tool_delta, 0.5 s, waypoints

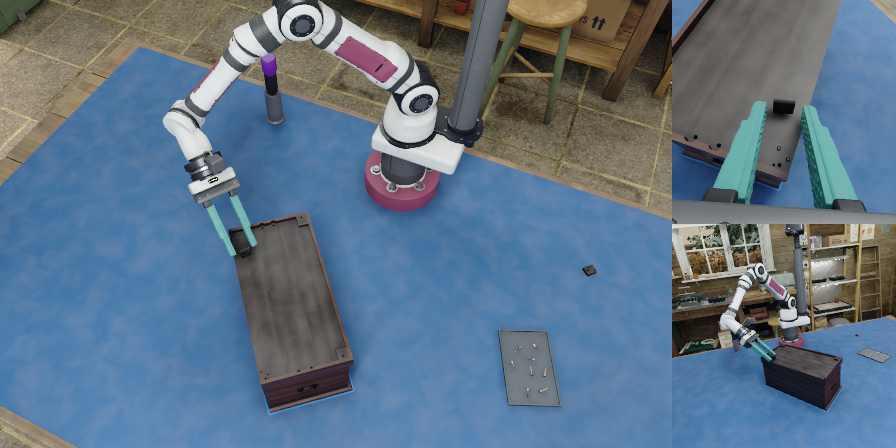R -176 908 578, 39 65 -66, -86 0 -51, 31. Camera 1068, 0 82 57, 100 0 0

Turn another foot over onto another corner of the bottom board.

R499500500500500500469
